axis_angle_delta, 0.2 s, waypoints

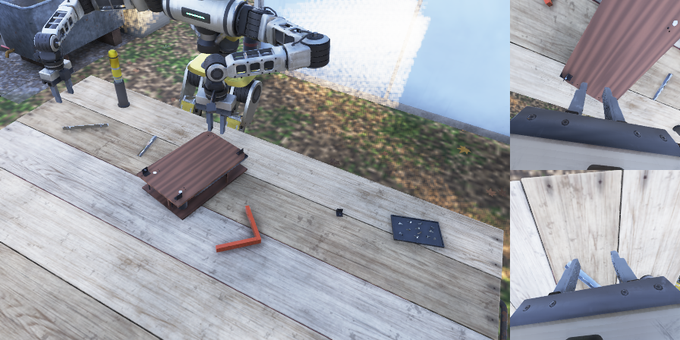R 428 -397 88, 0 0 -100, -99 -17 0, 57. L 400 259 181, 1 0 -100, 17 -98 0, 30. Base. Camera 1196 763 921, -65 -30 -70, -46 89 6

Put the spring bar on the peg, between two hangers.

right position: 2.2 4.1 -0.8; rotation: 0.00 0.00 1.00 10.1; gripper: 6.1
left position: 0.0 0.0 0.0
